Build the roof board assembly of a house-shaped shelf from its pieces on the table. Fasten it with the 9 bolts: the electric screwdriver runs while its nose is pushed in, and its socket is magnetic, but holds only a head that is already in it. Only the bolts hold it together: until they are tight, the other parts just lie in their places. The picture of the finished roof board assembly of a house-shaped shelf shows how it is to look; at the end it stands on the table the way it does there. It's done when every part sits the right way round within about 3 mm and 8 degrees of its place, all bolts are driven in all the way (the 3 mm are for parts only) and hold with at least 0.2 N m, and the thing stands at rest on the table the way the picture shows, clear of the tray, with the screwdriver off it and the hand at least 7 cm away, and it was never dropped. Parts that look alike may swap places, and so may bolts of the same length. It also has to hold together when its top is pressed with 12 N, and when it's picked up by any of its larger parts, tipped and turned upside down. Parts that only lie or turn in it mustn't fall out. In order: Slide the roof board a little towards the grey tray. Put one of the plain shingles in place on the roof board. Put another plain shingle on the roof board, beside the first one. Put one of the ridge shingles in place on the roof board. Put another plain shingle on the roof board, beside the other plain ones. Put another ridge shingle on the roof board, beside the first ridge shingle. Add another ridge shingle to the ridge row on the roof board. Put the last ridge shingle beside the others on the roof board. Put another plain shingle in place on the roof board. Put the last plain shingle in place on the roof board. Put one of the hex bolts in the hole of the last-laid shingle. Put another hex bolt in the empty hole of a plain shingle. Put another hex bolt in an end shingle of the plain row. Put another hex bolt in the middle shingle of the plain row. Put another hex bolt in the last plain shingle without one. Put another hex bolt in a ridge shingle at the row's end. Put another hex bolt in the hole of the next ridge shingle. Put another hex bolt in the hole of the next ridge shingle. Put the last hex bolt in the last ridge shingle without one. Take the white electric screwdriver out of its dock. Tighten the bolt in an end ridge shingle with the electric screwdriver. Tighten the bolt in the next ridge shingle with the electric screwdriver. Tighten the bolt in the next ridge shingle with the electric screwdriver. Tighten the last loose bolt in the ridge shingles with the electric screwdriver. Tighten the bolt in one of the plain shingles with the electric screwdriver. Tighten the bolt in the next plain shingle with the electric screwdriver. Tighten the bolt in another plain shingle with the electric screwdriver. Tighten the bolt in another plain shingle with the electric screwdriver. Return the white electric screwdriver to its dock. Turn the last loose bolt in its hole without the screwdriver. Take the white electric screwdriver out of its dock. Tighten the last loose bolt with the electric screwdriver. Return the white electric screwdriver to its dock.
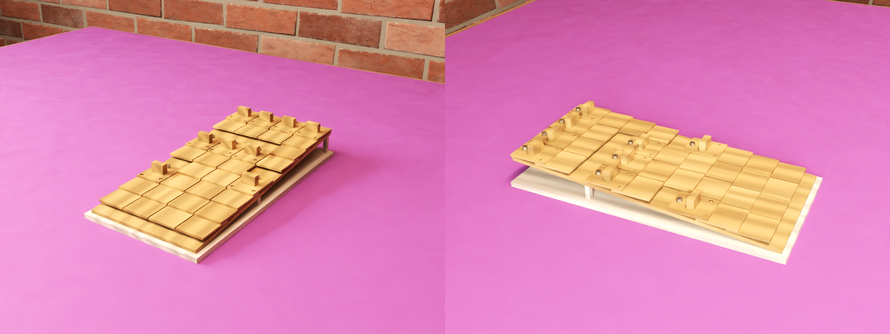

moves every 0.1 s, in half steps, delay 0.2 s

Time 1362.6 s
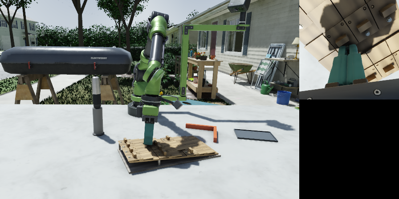C514 R500581426493599487498487401005e509477495

hold
R497526497
R497526497497498503500
hold
R495524496
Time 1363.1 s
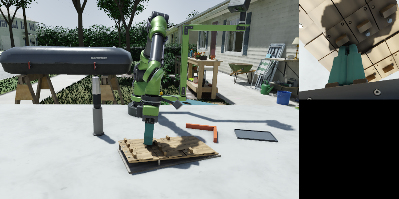C514 R500581426493599487499487401005e508477495

R495524496500498503500
hold
hold
hold
R495524496499498504500
hold
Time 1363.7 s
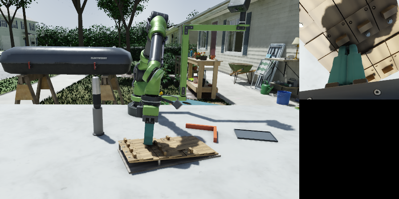C514 R500581426494599487501487401005e508477495

hold
R497524497497498503500
hold
hold
R497524497500498503500
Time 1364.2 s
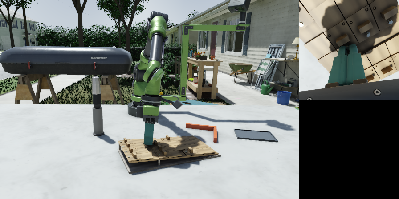C514 R500581426493599487503487401005e508477495

hold
hold
R497524497499498504500
hold
hold
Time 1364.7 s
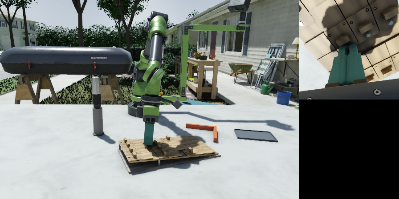C514 R500581426493599487505487401005e508477495

R497526497499498502500
hold
R495526496
R495524496500498503500
hold
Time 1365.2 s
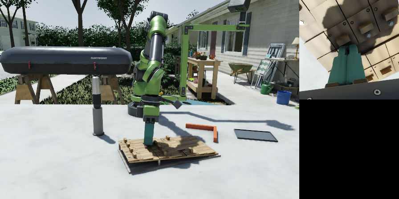C514 R500581426494599487506487401005e508477495

hold
R494524498499500504500
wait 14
R494524498499500504500
R495524496499498504500
R495524496499496504500
hold
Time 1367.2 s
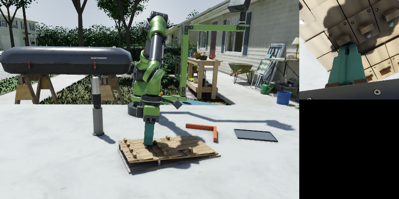C514 R500581426493599487508488401005e508477495

R495524496497496503500
hold
R495524496499496504500
hold
R495524496499496504500
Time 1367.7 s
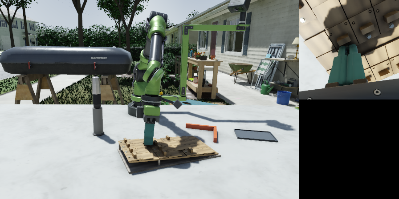C514 R500581425493599487512487402005e507477495

hold
R495524496500496503500
hold
R495524496499496504500
hold
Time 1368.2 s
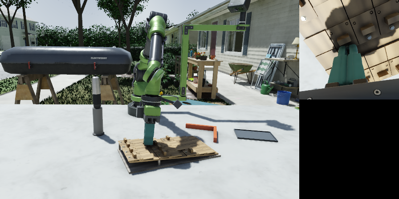C514 R500581425494599488516489402005e507477494

R495524496497496503500
R497524497497496503500
R497524497499496504500
R497524497499496504500
hold
